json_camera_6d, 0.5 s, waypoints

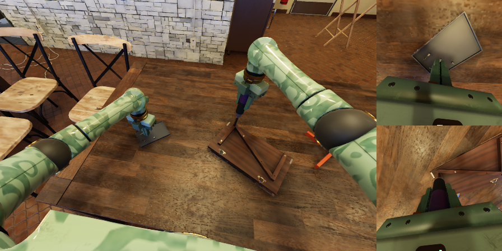R 219 -87 627, 0 61 79, 58 64 -50, 33. L -195 32 729, 0 60 80, 93 29 -22, 2. Base. Camera 1394, 0 -61 -79
{"right": {"position": [0.219, -0.087, 0.627], "rotation": [0.813, -0.463, 0.354, 0.583, 0.644, -0.495], "gripper": 0.033}, "left": {"position": [-0.195, 0.032, 0.729], "rotation": [0.363, -0.742, 0.564, 0.932, 0.292, -0.216], "gripper": 0.002}, "base": [0.000, 0.000, 0.000]}

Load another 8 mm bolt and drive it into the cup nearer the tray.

{"right": {"position": [0.219, -0.083, 0.632], "rotation": [0.814, -0.462, 0.354, 0.582, 0.646, -0.494], "gripper": 0.023}, "left": {"position": [-0.195, 0.025, 0.719], "rotation": [0.363, -0.739, 0.568, 0.932, 0.290, -0.217], "gripper": 0.000}, "base": [0.000, 0.000, 0.000]}
